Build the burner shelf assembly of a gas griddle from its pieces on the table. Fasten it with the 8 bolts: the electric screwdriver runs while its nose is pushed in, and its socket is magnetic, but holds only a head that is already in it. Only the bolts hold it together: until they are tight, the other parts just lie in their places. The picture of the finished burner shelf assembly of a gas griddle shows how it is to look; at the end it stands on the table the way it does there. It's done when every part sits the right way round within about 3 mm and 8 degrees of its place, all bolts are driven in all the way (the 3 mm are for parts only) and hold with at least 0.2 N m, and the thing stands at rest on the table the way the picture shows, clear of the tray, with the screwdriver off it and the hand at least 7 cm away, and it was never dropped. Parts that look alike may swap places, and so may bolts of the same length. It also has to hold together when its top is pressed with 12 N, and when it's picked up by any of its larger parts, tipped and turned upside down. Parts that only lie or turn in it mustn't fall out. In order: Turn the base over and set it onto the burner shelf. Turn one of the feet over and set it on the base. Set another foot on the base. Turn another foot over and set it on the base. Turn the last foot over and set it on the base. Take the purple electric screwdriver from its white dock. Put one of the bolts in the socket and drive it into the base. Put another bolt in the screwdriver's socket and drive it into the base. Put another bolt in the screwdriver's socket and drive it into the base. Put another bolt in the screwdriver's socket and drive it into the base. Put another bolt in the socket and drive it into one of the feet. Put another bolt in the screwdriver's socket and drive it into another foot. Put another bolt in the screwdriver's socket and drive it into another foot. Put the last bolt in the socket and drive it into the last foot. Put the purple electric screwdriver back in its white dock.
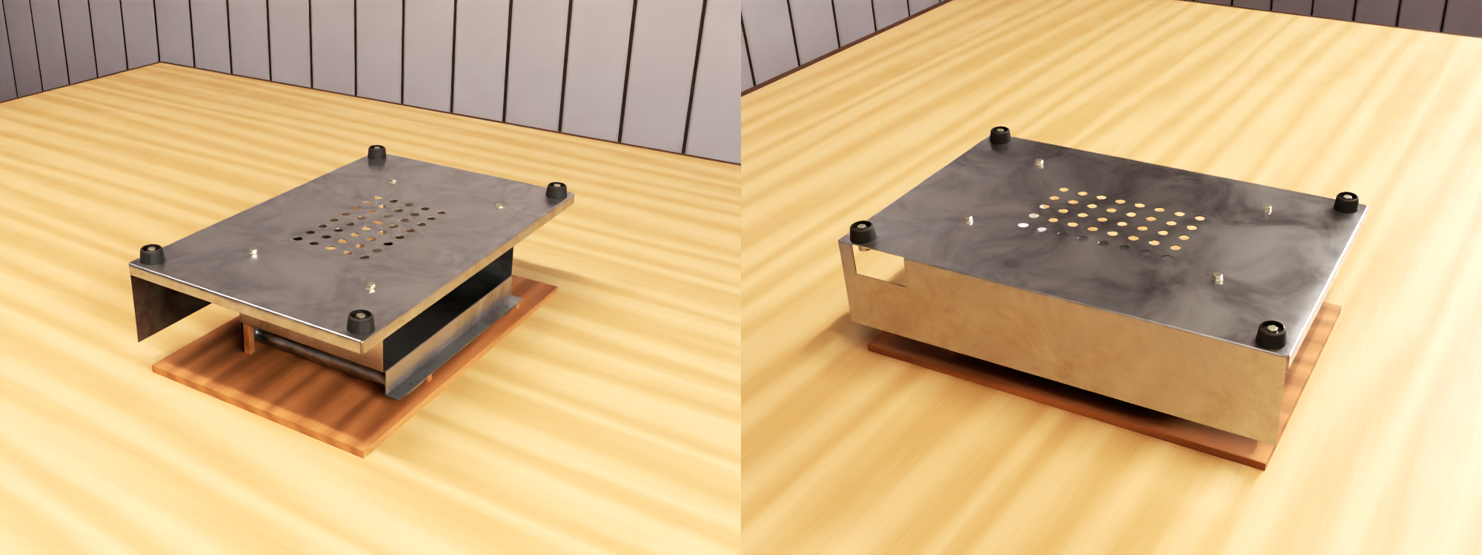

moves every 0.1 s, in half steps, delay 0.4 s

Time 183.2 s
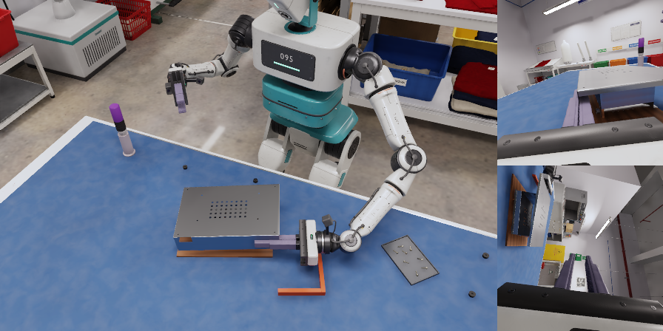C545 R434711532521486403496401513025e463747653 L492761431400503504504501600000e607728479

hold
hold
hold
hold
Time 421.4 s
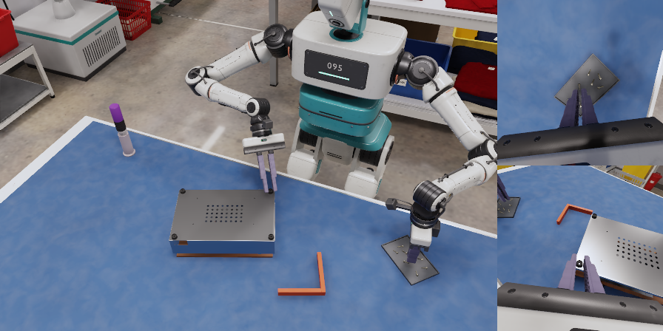C545 R505755476512571430401501483016e445715576 L605773424505600498529500596007e660719471

hold
R501490501
R501480501
R501464501
R501452499
R500454497
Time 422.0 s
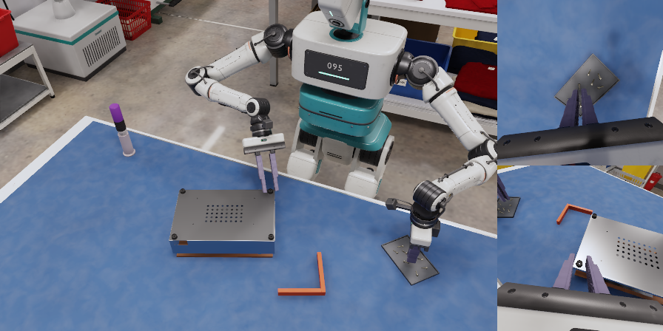C545 R505755476512571430401501483026e445715576 L605773424505600498529500596007e660719471

R499462499
R500478500
hold
hold
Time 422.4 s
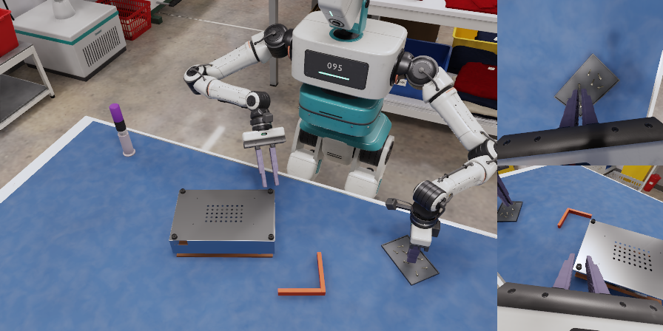C545 R506747476512571430401501483026e444712575 L605773424505600498529500596007e660719471

hold
R500500500
hold
hold
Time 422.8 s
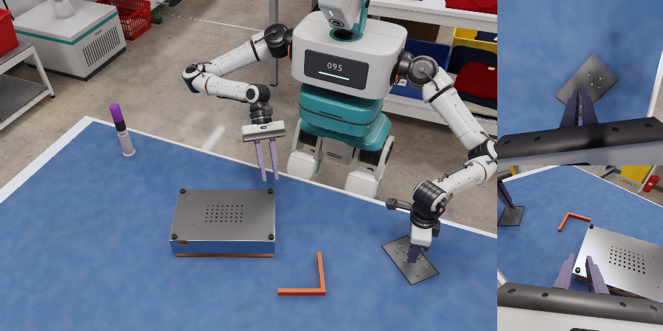C545 R505742476512571430401501483026e443710573 L605773424505600498529500596007e660719471

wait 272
R500500500501500499500e503508500
R503500500501502493500
R508498500502506484500
R510496499502510476500
R511494500502514467500
R513492499502518459500e504520527
R513488499503520452500
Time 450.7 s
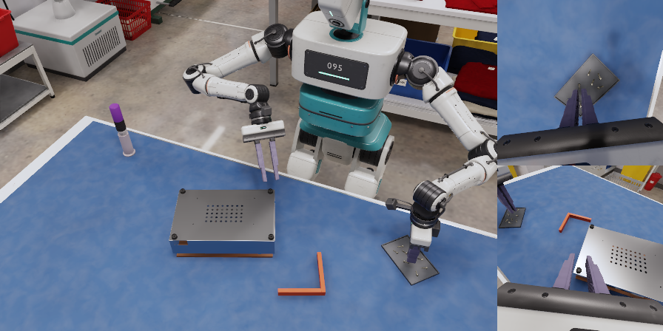C545 R506742476514571431401505485026e444711573 L605773424505600498529500596007e660719471

R511482497503524443500e505524534
R506472494505528436500
R497466494505530431500e510522544
R487458493506534426500
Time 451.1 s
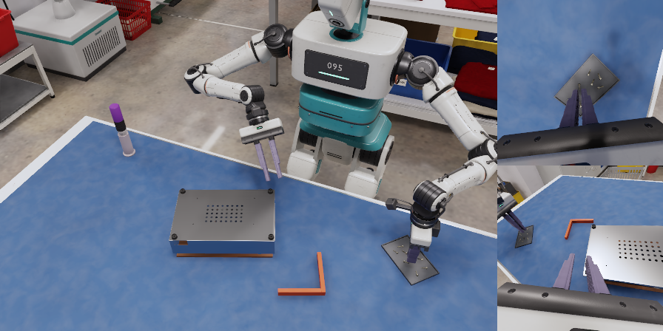C545 R509740475525567430405532497026e444714577 L605773424505600498529500596007e660719471

R476454493506536421500e512518552
R463446491505538417500
R448440493505538414500e512512558
R431434495503540410500
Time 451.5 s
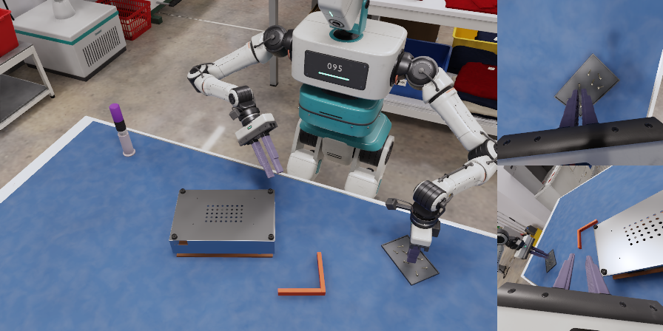C545 R509734474539553425434573518026e445719586 L605773424505600498529500596007e660719471

R414432498502540408500
R398430502499540408500e514496559
R383428509495538407500
R374426518491536408500
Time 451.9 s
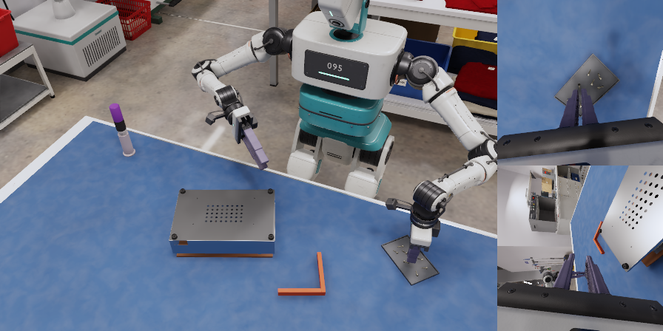C545 R499721473543530415499594533026e448721598 L605773424505600498529500596007e660719471

R366426526488536411500
R361428533484534412500
R360432540478530415500
R363434549475528421500
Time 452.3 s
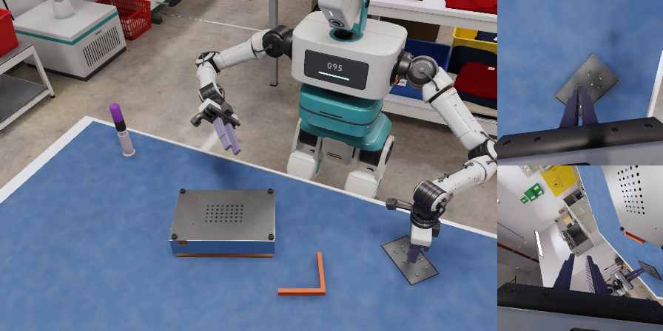C545 R475705474528503404570568522026e450720611 L605773424505600498529500596007e660719471

R365436554471526425500e501456535
R375438556468524431500e498456530
R384442559465520436500e500462523
R394448560464518440500e498462518 L500500500
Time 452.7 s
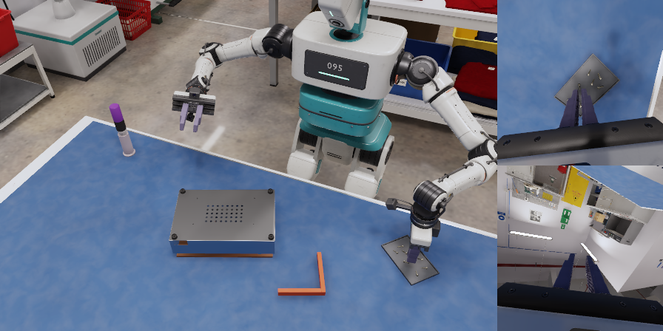C545 R445690482498481402599510496026e453716621 L605773424505600498529500596007e660719471

R406452559464516446500e497464514
R415458556465514453500e497468508
R425464552466512457500e497470506
R436470546468510462500e496474504
